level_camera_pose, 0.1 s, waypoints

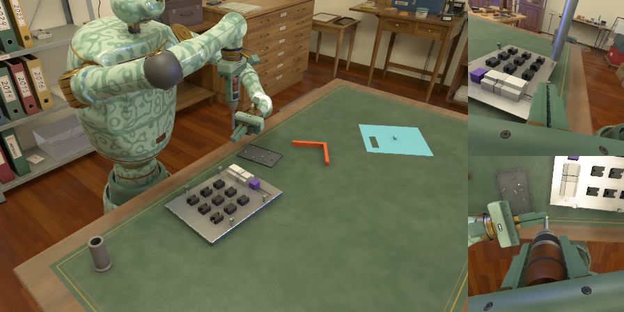R -7 496 1073, 1 100 0, -45 0 -89, 38. L -2 668 1082, -52 18 -84, -85 0 53, 2. Base. Camera 775, 0 57 82, 100 1 0
R498624518501600500455500411038 L499667520448518416415500553002 B500500500

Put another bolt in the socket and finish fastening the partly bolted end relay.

R498624518500600500455500411028 L499665520448511416415500553000
